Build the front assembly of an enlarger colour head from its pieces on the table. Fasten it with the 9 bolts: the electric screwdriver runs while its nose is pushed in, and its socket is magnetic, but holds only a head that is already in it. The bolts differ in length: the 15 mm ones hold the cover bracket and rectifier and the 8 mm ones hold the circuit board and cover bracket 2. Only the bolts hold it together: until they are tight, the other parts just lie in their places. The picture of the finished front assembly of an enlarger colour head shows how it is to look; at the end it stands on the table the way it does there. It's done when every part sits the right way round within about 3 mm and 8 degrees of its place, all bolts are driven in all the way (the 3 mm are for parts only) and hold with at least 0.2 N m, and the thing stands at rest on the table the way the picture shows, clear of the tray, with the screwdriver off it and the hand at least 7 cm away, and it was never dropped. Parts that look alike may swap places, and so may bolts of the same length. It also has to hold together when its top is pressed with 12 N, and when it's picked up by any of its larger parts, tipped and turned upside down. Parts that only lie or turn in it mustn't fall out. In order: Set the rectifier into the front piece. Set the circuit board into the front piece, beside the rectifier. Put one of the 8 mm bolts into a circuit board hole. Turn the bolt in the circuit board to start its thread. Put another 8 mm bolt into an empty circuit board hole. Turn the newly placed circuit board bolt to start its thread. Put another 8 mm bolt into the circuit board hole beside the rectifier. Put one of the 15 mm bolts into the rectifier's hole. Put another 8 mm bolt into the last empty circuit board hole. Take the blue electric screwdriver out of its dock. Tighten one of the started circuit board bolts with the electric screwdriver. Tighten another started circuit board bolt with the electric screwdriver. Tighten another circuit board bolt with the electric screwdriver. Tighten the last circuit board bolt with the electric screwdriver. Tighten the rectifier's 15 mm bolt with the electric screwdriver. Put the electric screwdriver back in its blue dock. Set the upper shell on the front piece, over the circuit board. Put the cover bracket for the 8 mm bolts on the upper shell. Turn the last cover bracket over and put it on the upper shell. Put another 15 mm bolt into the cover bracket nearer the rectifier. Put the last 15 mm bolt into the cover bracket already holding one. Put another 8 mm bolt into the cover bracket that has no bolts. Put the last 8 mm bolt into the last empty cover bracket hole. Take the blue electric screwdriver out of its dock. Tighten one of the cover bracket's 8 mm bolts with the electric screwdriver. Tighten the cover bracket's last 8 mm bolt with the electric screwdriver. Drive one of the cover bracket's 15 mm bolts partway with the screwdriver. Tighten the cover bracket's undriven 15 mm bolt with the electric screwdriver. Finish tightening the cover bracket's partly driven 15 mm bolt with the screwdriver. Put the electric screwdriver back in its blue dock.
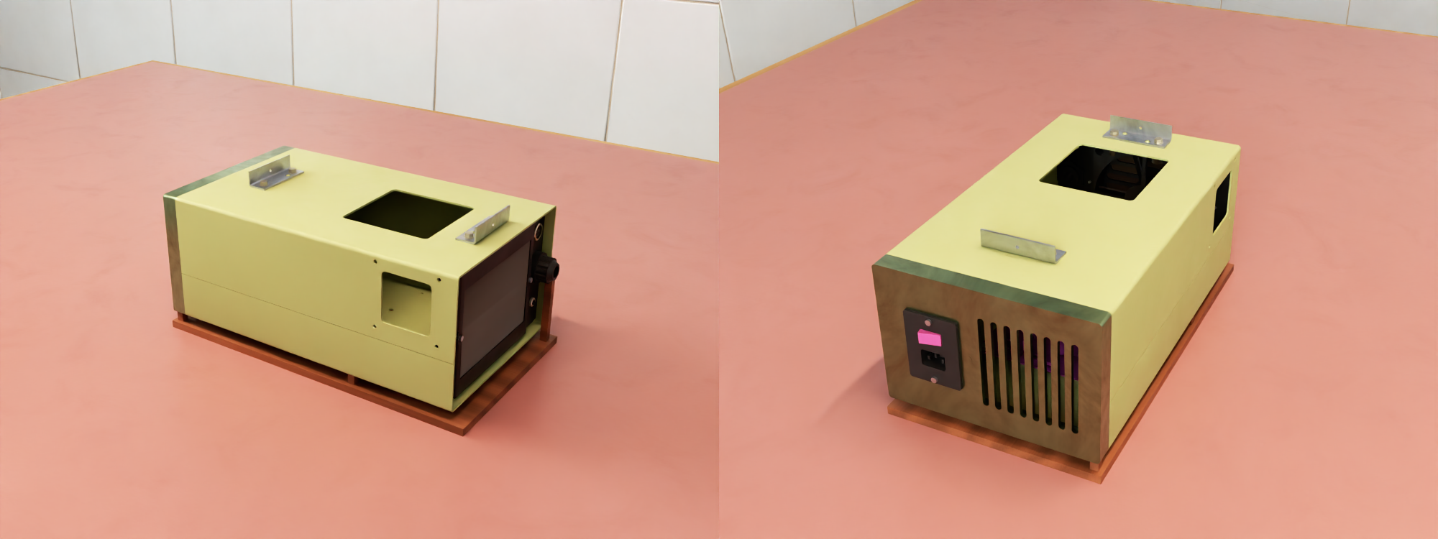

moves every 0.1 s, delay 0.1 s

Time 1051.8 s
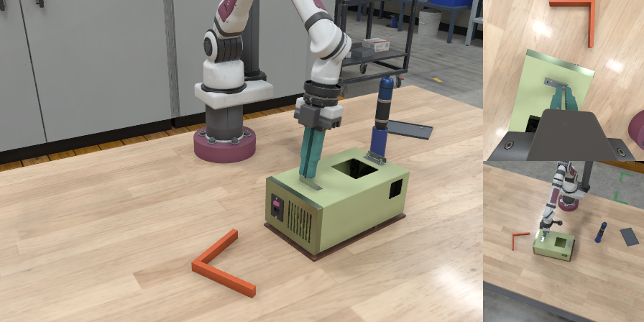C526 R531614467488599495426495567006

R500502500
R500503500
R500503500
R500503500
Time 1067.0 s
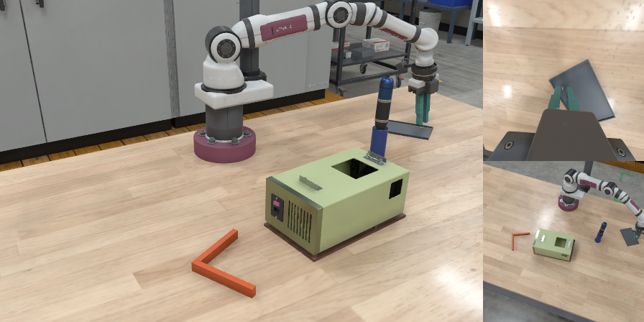C526 R634639600514599509413516453011

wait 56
R500502500
R501504500500499500500
R502507501
R503509501500498500500
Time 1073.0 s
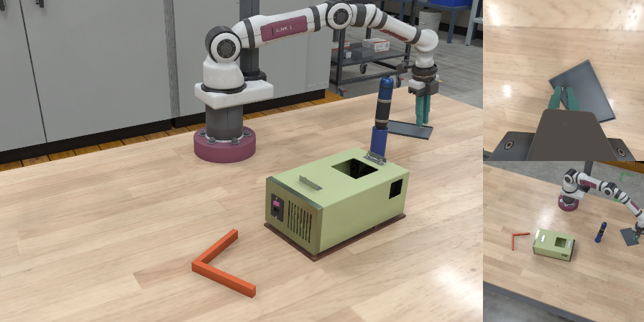C526 R634641600513599509414516452011

R503509501
R502506500500499500489
R501503500
hold
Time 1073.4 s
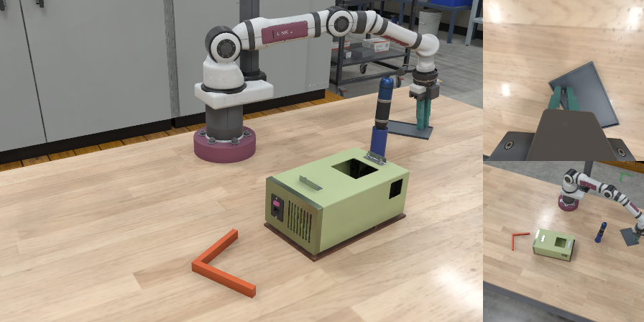C526 R635644600513599510414516451006

hold
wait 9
R500498500
R500493500500502500500
R499492501500507501500
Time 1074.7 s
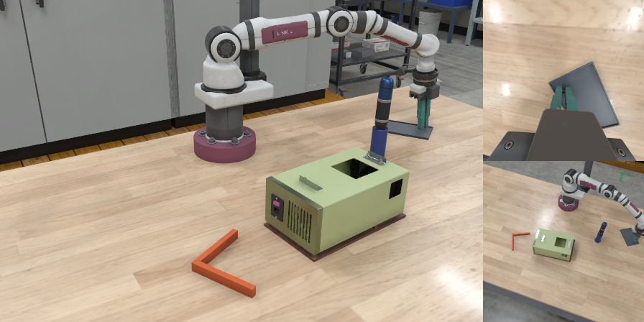C526 R635643600513599509414516452006

R497494501500513502500
R496498501500517502500
R496499501500518502500
R496500501500519502500
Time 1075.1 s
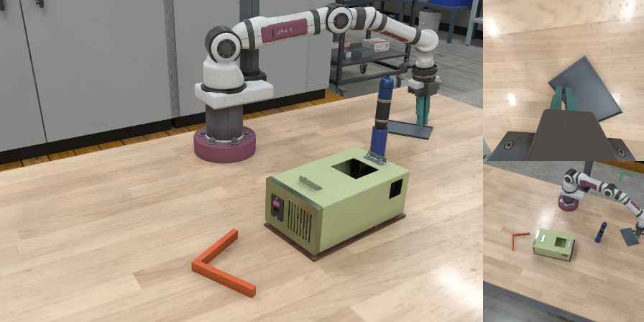C526 R634641601512599507405514471006

R496500501500519502500
R496500501499519501500
R496500501499519501500
R496500501500519501500
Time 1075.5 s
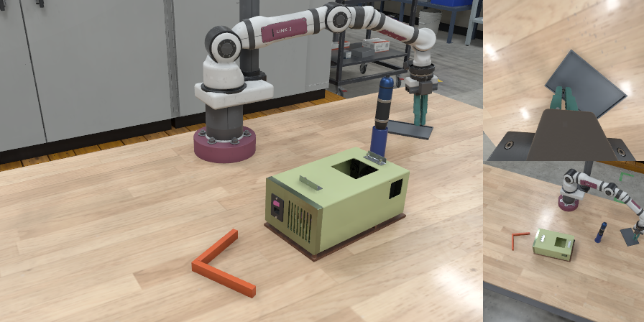C526 R632641601512599502401512498006

R496500501500519501500
R496500501499518501500
R496500501499518500500
R496500501499519500500
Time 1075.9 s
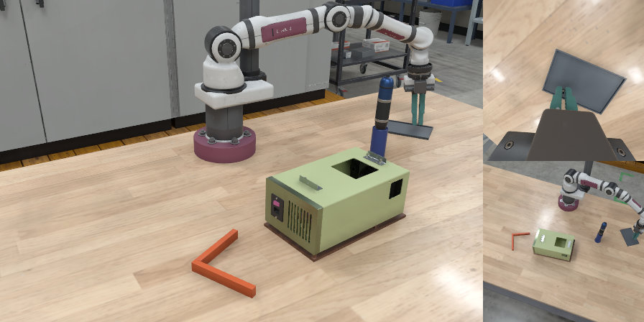C526 R630641602511599499404511524006

R496500501499519500500
R496501502499519500500
R496500501499519499500
R496500501499519499500
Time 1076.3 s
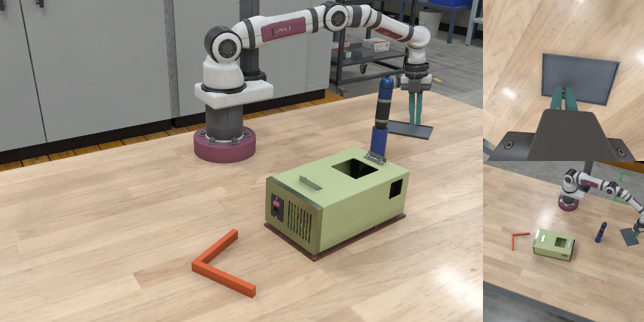C526 R628641602510599494414512549006

R496500500499518499500
R496500500499518499500
R496500501499519499500
R497501502499518498500
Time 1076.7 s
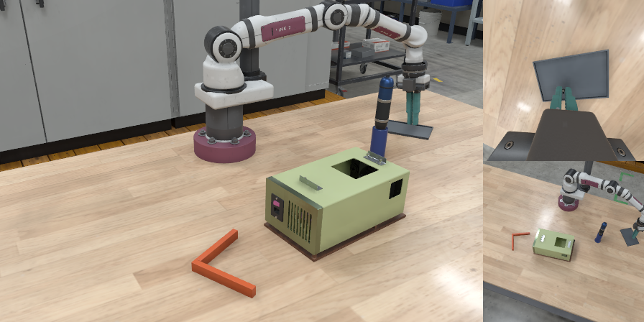C526 R627641603510599490430514570006

R497503501499517498500
R498504501499513498500
R499506500499508499500
R499506500500503500514
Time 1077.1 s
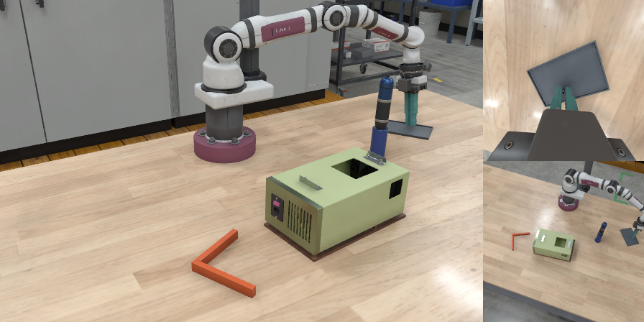C526 R626643603510599486445517582006

R499504500500501500506
R500501500500500500500
hold
hold
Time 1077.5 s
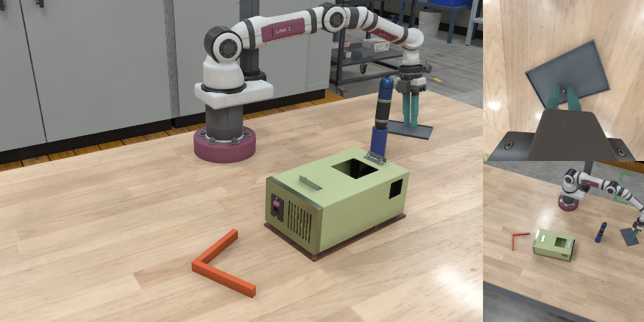C526 R626644603510599487445517582012

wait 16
R501498501501499500500
R502494502503498500500
R506491505506497499505
R511493508512494498500
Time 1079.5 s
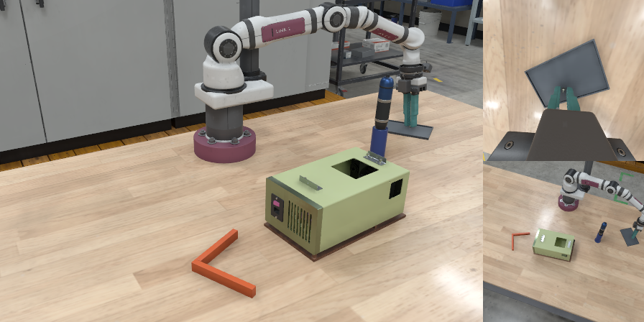C526 R626642604510599490444514581012

R515495510516492497500
R514496511518491496500
R512496510518491496500
R509497507518491496500
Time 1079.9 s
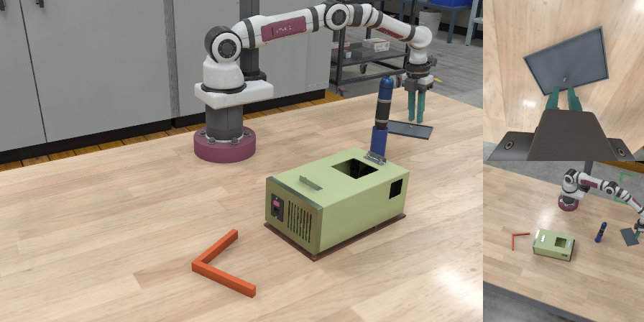C526 R631640608514598512435500576017

R507497505518491495500
R505498504518491495500
R504498502518492494500
R502498501519494494500
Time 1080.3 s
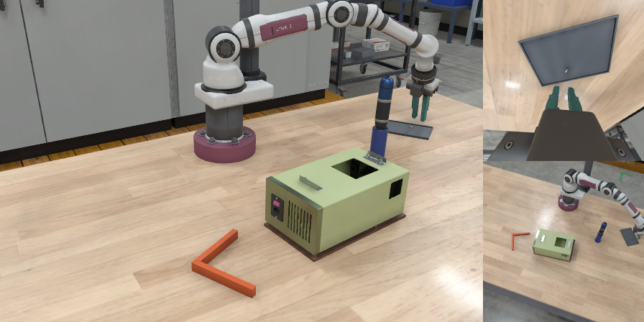C526 R634639610517591538426486566017

R500498502518495493500
R497498504518496492500
R495498505517497491500
R493498505516499491500
